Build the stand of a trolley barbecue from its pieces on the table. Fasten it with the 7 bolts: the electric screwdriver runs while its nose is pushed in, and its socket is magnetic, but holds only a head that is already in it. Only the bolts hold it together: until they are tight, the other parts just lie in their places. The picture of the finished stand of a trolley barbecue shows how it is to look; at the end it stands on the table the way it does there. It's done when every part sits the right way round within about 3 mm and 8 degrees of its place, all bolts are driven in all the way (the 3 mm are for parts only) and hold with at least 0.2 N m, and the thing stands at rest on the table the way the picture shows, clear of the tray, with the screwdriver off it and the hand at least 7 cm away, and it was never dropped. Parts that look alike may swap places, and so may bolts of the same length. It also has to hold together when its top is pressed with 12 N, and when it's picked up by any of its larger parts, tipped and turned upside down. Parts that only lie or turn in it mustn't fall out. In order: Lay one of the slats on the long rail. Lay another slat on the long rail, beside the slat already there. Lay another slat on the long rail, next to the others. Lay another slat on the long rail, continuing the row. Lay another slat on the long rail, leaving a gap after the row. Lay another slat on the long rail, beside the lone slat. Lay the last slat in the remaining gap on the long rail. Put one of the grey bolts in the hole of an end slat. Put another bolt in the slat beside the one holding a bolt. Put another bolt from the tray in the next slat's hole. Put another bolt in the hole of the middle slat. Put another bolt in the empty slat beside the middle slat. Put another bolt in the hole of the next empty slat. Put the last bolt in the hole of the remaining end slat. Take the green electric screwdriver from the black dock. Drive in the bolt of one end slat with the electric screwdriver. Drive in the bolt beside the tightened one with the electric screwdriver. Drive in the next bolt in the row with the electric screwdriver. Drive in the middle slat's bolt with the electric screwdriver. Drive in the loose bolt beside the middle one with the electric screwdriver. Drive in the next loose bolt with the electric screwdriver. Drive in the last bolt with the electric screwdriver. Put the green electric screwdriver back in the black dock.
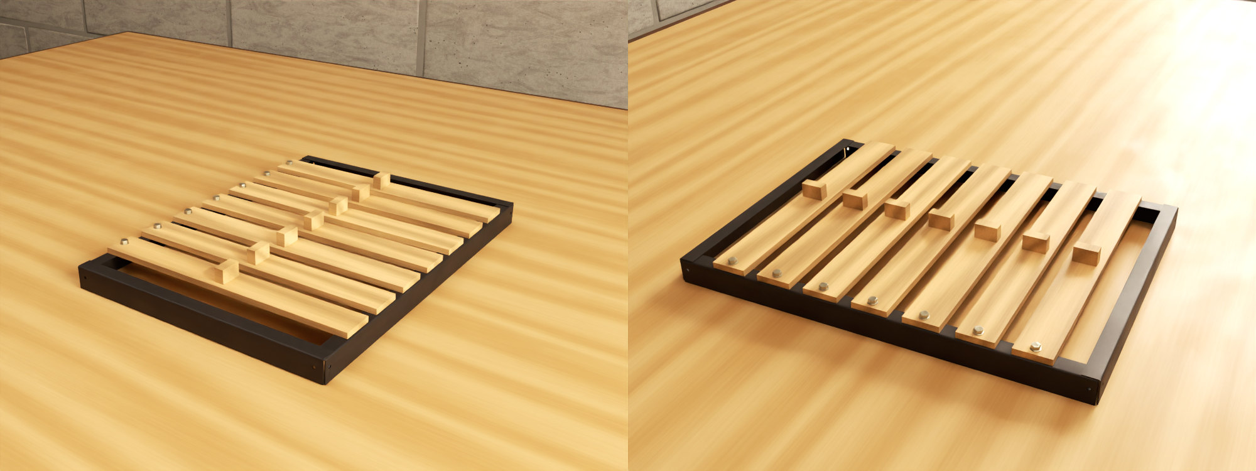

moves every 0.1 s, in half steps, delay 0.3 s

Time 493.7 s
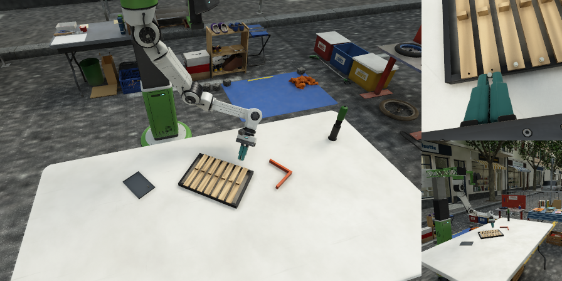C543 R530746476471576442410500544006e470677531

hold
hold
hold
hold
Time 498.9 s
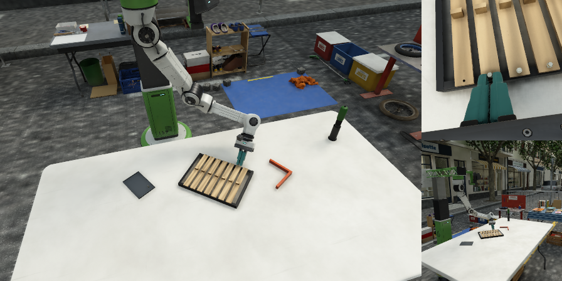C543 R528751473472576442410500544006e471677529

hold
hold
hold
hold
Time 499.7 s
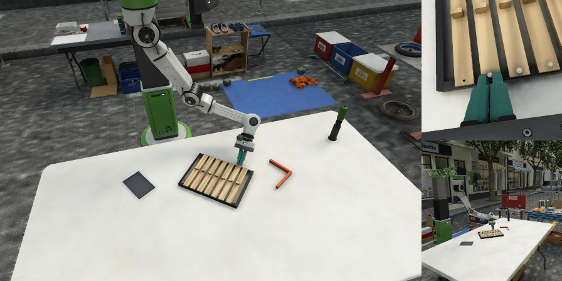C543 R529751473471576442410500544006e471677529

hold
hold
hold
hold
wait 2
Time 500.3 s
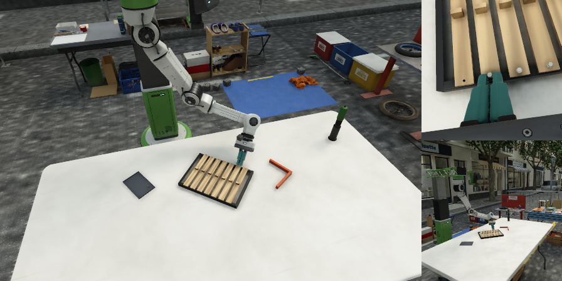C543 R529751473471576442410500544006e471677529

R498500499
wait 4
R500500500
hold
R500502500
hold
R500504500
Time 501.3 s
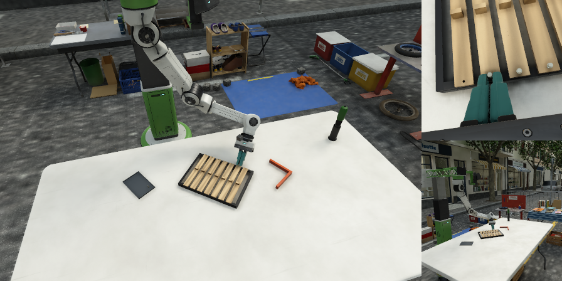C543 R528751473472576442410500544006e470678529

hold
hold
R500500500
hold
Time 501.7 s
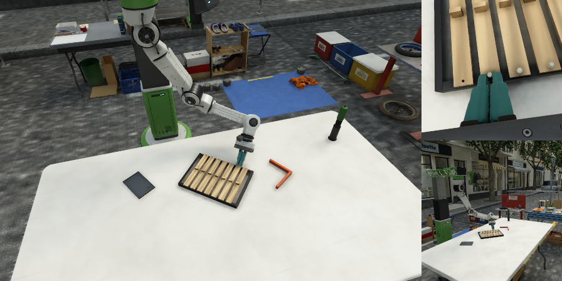C543 R528752473471576442410500544006e471677528

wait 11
R500500500500500500515
R500500500500500500504
hold
hold
hold
hold
hold
hold
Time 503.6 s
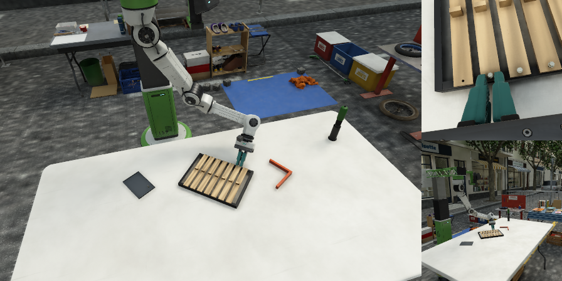C543 R528752473472576442410500544010e471677528

hold
hold
hold
hold
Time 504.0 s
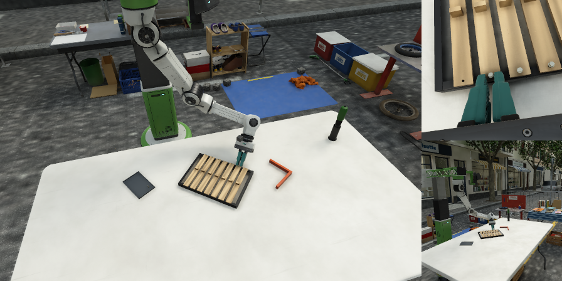C543 R528752473472576442410500544010e471677528

hold
hold
hold
hold
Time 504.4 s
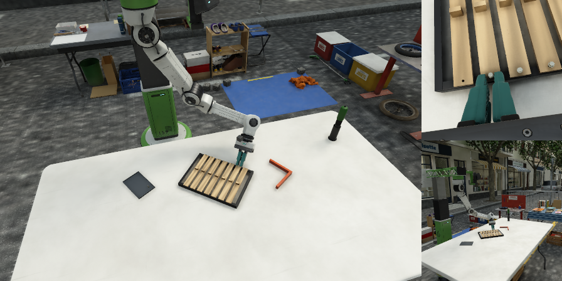C543 R528752473472576442410500544010e471677528

hold
hold
hold
hold
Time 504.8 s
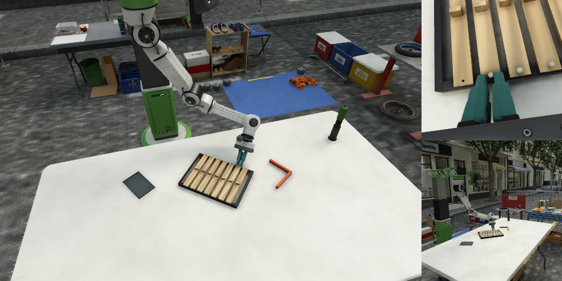C543 R528752473472576442410500544010e471677528

hold
hold
hold
hold
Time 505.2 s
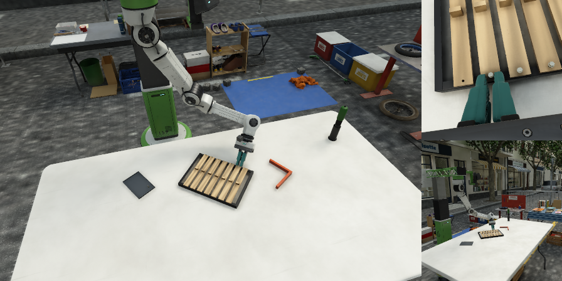C543 R528752473472576442410500544010e471677528

hold
hold
hold
hold
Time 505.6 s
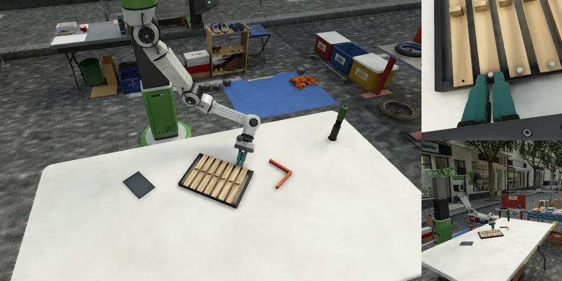C543 R528752473472576442410500544010e471677528

hold
hold
hold
hold
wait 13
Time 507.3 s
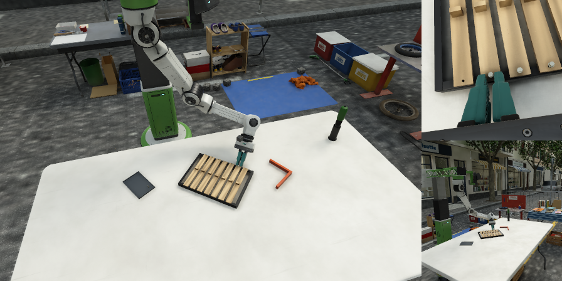C543 R528752473472576442410500544010e471677528

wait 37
R500498500
R497490500501498498500
R493478499
R477468494508494496500
R456462487515486494500
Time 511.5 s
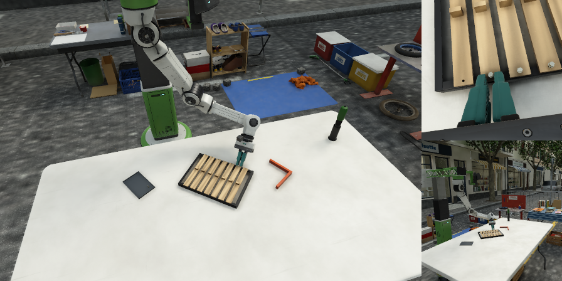C543 R528752473472576442410500544010e471677528

R433472481522480492500
R417486478529474490500
R408496476533472491500
R407498475535470493500
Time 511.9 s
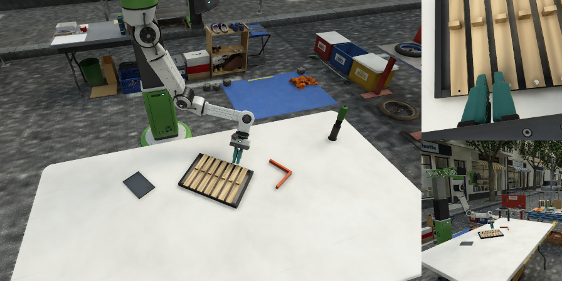C543 R522745471479582446407500537010e459682528

R405502476536470494500
R401504475535470495500e384490445
R400504477535470498500
R400502479537470499500
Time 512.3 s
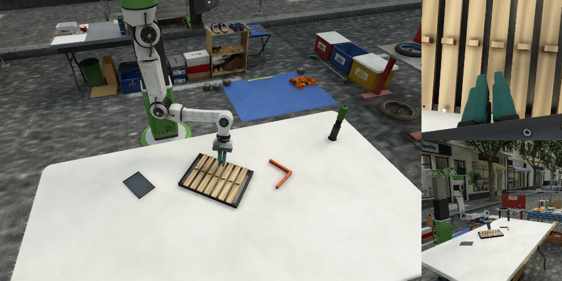C543 R503744466494593465401500517010e431688516

R400502479537472502500e426478473
R400502477536472504500
R400500477535472505500
R399498478536472507500
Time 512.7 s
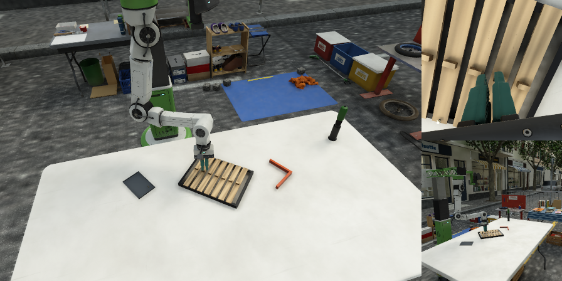C543 R482744461501599489400500494010e408685507

R397498477536470509500
R395500476534470513500e456466437
R395498476533470514500e437442406
R394494474533470514500e435424391
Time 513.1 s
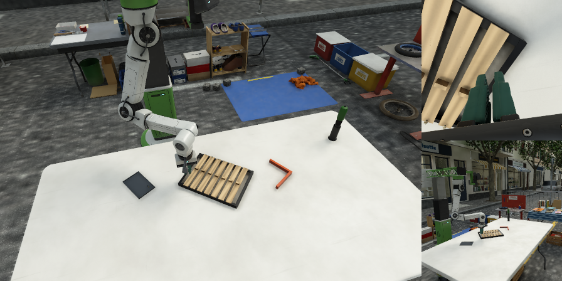C543 R463744457497599512403500476010e397681502

R394494477531472516500e446414390
R394496477530472517500e463412394
R400500477529472519500
R407506477524474518500e508462447
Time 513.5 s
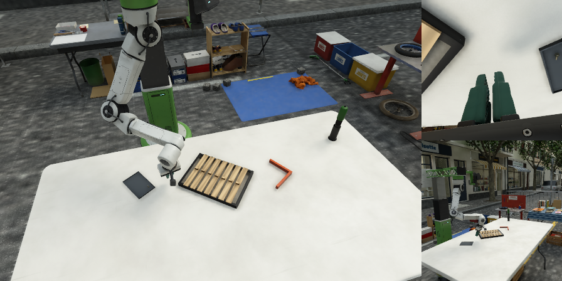C543 R438744451481591536412500452010e386670485

R432520485517482514500
R456532490509488510500
R480532496
R494522498502498501500
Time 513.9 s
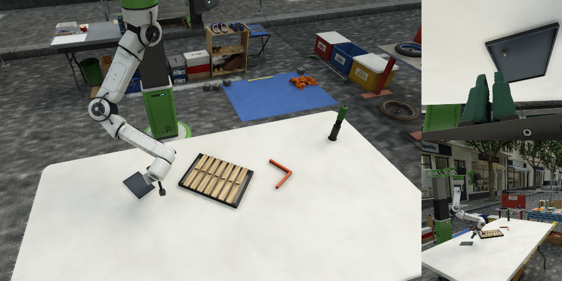C543 R417745447462580546423500436010e382656468

R500512500
hold
hold
hold
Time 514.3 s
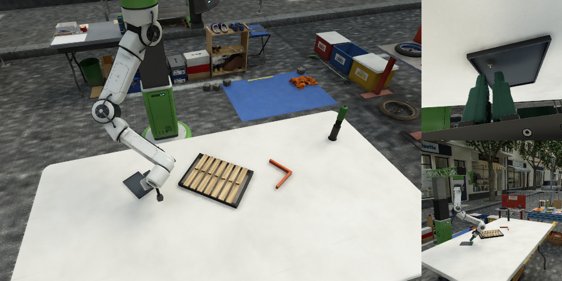C543 R413751446457577548425500433010e386657465

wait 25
R499500502500502500500
R496504502500506500500
R493508502500508500500
R494510501
R498508499
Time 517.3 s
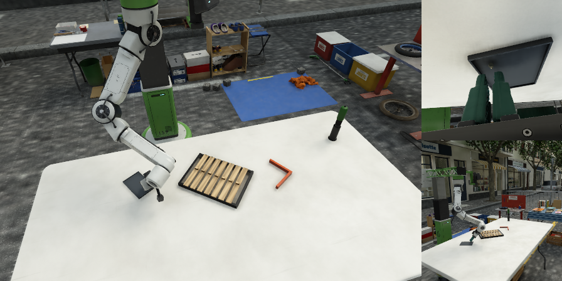C543 R413751446458577548425500434010e386657466

R501508498
R500506500
R500504500
R500504500
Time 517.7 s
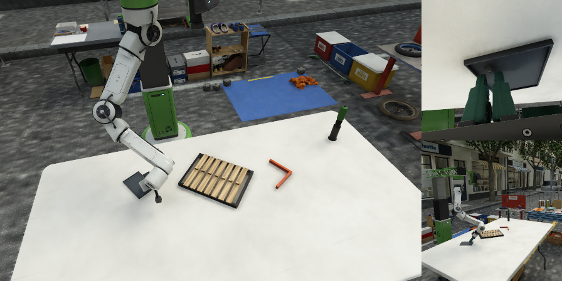C543 R413753446459577550423500437010e387658466

hold
R500502500
R500502500
R500502500
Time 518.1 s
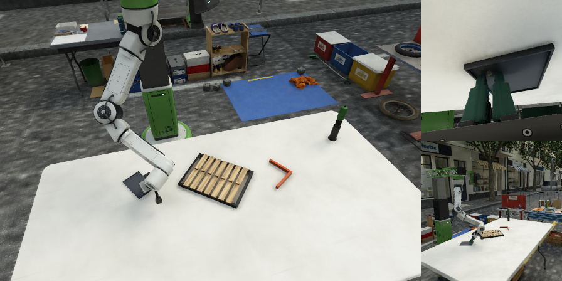C543 R413754446459577549423500436010e388658466

R500502500
hold
R500500500
hold
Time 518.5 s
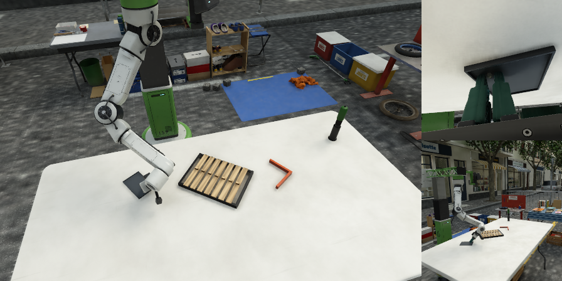C543 R413755446459577549423500436010e388658466

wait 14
R500500500500500500490
hold
hold
hold
hold
hold
hold
hold
hold
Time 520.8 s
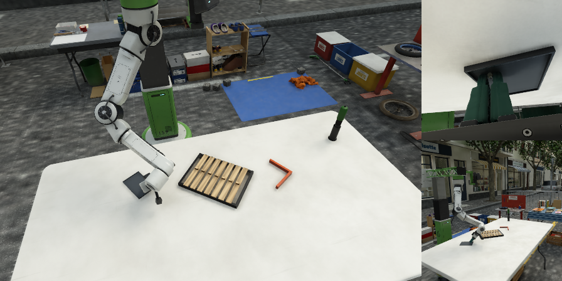C543 R413755446459577550423500436006e388658466

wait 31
R500492500
R500482500
R511466506497504497500
R533454514492510494500
R556452526485516490500
R580464538480520486500
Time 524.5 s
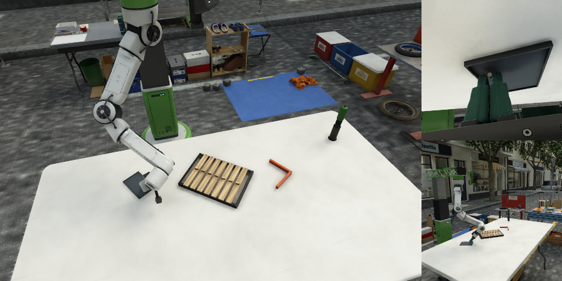C543 R413752446460577549423500437006e387658466

R595478545476524482500
R602490546473526483500
R604496544473526485500
R603500542472526487500
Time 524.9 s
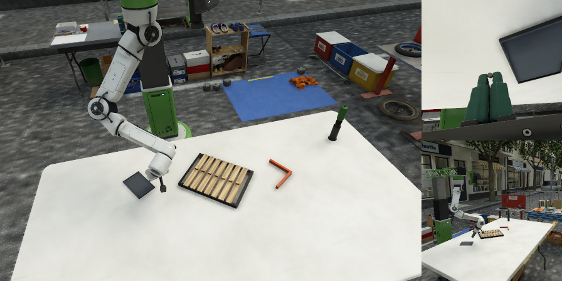C543 R426743452472586543415499447006e380657472

R599502541472526487500
R596504541471526489500
R595502542469526490500
R596498544468526492500
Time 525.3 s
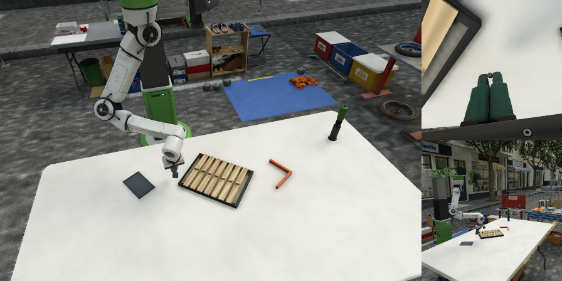C543 R448743461489595528407499464006e381665482

R596496544467526493500
R598496542467526496500
R597496539468526497500
R598496535467526499500
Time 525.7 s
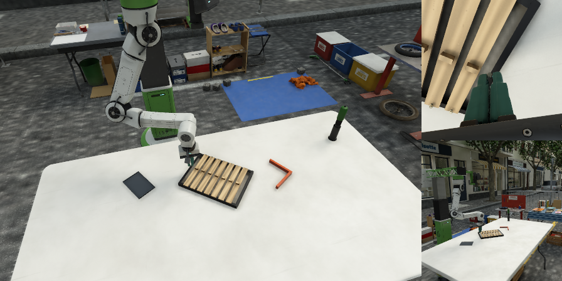C543 R469743470499600507401500483006e388673491

R598496529467526499500
R598498527466524500500
R597498524466526503500
R597498521466526506500
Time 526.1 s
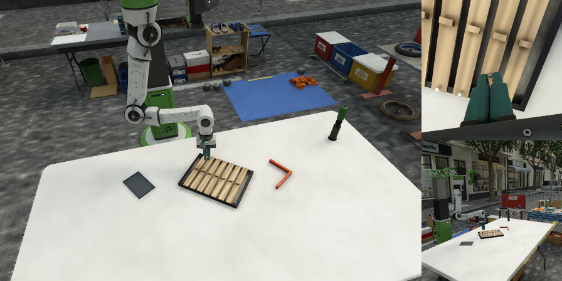C543 R490742478499599483400500502006e404682499

R598496511468526507500
R596494497468524507500
R595494483471524507500
R592496470474522510500e653448560
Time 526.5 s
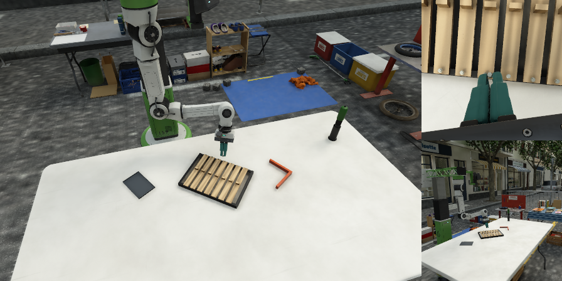C543 R511741482491592461402500521006e429688515

R583504463478518508500
R568518463482512506500
R542528465488508505500
R516532477495504503500
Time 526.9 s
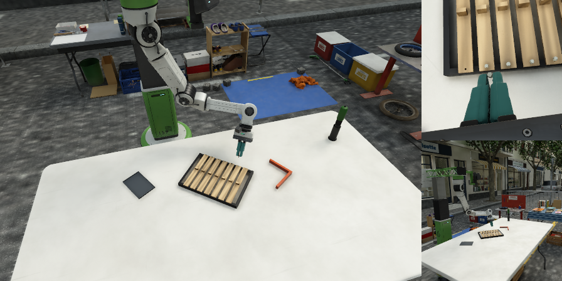C543 R531740478477581447408500538006e462681532

R500530487
R495524493
R497516497
hold
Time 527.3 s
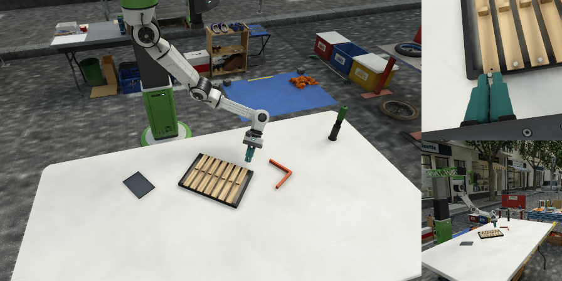C543 R539745472472576442410500543006e481671530

hold
hold
hold
hold
hold
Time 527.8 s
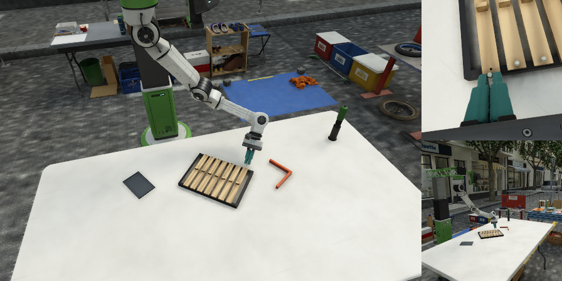C543 R538748472472577442410500543006e482670528

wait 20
R500502497
R498504493
R496504492
R495502491
R495502491
R496502492
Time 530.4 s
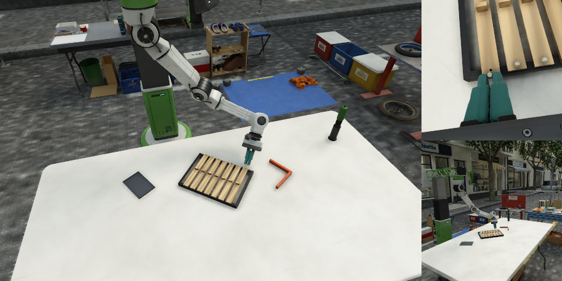C543 R538748471472577442410500543006e482670528

R498502496
R498502496
R500502497
R498502499
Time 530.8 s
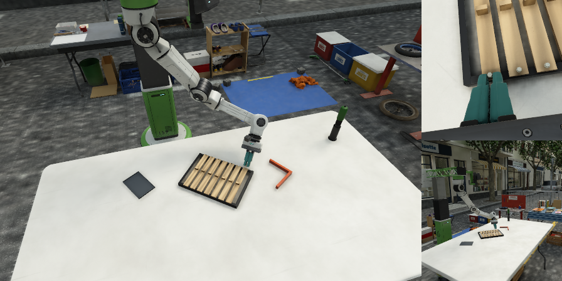C543 R537749469472577442410500543006e482671527

R498502499
hold
R500502500
R499502502
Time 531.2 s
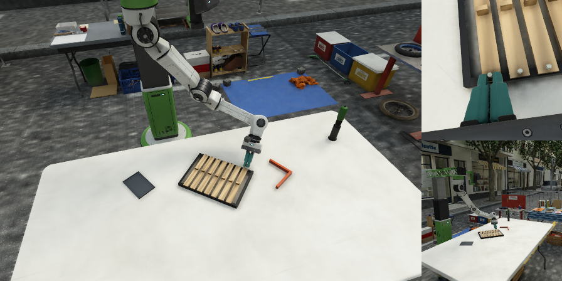C543 R537750469472577442410500543006e482671526

hold
hold
R500502500
hold
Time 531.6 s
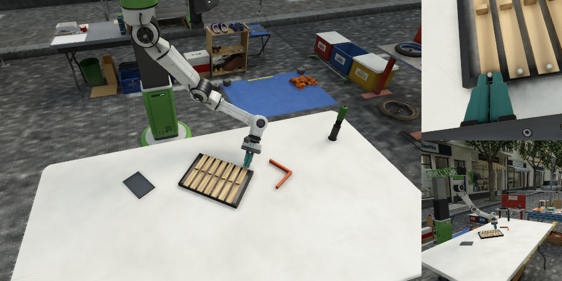C543 R537750469472577442410500543006e482671526

R500502500
R500502500
R500502500
R500502500
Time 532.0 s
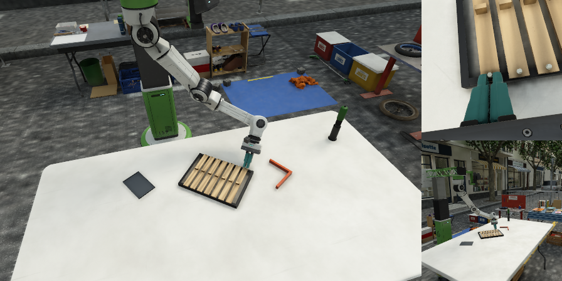C543 R537751469472577442410500543006e482671526

R500504500
R500504500
hold
R500502500
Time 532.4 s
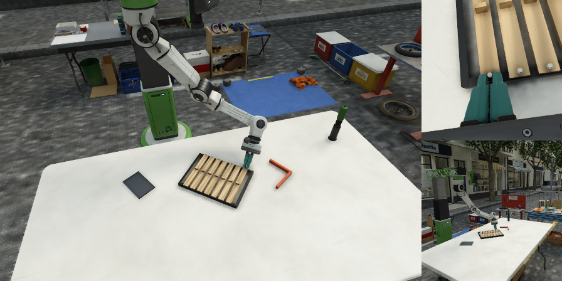C543 R537751469472577442410500543006e482670526

hold
hold
hold
hold
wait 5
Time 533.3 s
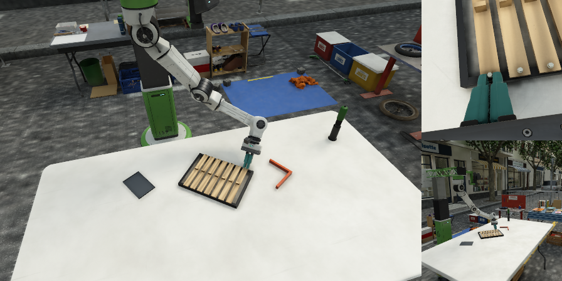C543 R537752469472576442410500543006e483670525

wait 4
R500500500500500500514
R500500500500500500504
hold
hold
hold
R500500500
hold
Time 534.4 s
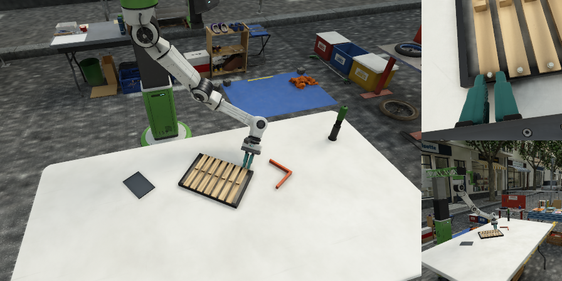C543 R537752469472576442410500543010e483670525

hold
hold
hold
hold
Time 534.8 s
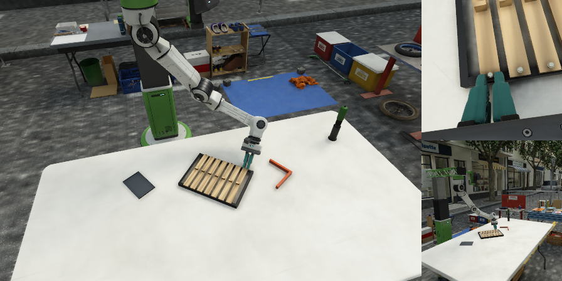C543 R537752469472576442410500543010e483670525

hold
hold
hold
hold
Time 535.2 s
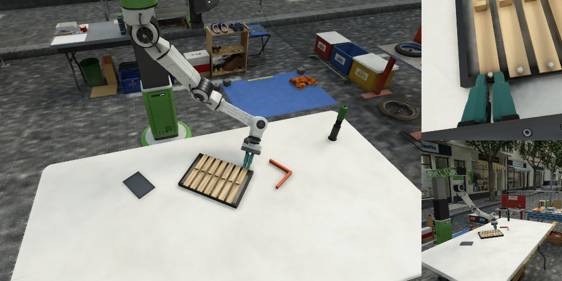C543 R537752469472576442410500543010e483670525

hold
hold
hold
hold
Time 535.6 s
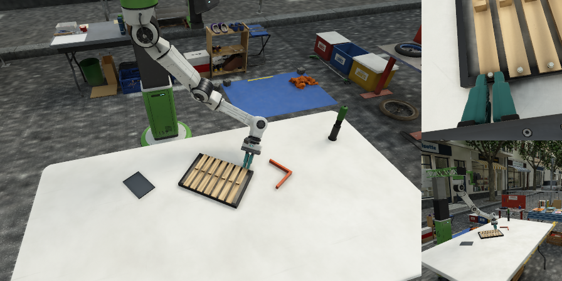C543 R537752469472576442410500543010e483670525

hold
hold
hold
hold
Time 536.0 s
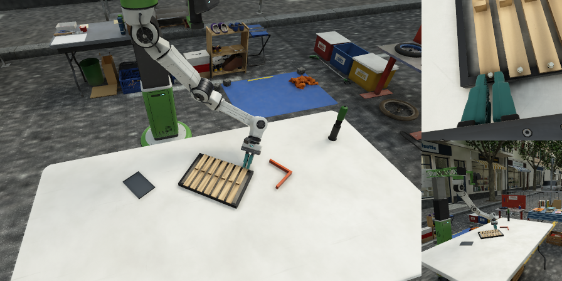C543 R537752469472576442410500543010e483670525

hold
hold
hold
hold
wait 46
